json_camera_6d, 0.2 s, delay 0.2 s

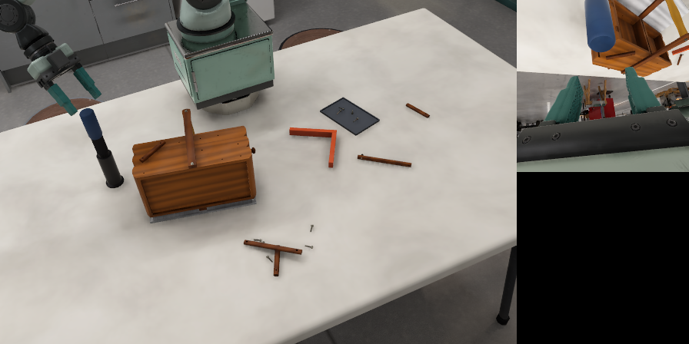R -395 -160 1112, 57 78 26, 58 -61 55, 60. Camera 920, -8 -71 -70
{"arm": {"position": [-0.395, -0.160, 1.112], "rotation": [-0.583, 0.162, 0.796, 0.575, -0.610, 0.545], "gripper": 0.060}}

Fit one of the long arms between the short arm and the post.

{"arm": {"position": [-0.311, -0.125, 1.084], "rotation": [-0.654, 0.112, 0.748, 0.540, -0.624, 0.565], "gripper": 0.060}}
